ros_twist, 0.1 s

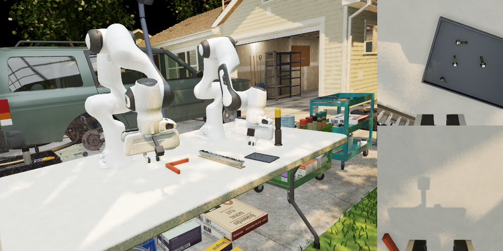R 570 -432 160, -13 4 -99, -26 -97 -1, 24. L 534 168 80, -9 -13 -99, 92 37 -13, 11. Camera 1389 -882 447, -78 60 -19, 62 78 -8

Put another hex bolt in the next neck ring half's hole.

right_twist: {linear: {x: 0.001, y: 0.001, z: 0.000}, angular: {x: 0.00, y: 0.00, z: 0.00}}
right_gripper: {position: 0.024}
left_twist: {linear: {x: 0.003, y: 0.051, z: -0.055}, angular: {x: 0.49, y: -0.09, z: 0.26}}
left_gripper: {position: 0.011}
